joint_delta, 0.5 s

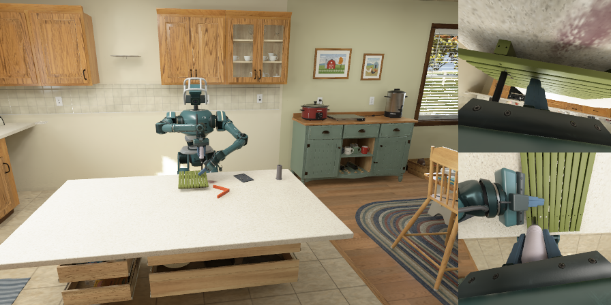R joints 93 12 -87 87 -88 93 -114, 450 16 944, 1 0 -100, 18 -98 0, 33. L joints 68 27 -86 74 -62 54 -70, 505 -2 811, -11 -73 -67, 99 -14 0, 0. Torso joints 344. Base. Camera 2499 -86 1568, -95 14 -29, 15 99 0

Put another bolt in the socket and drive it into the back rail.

R496499496497499500499468 L501500500499500501500500
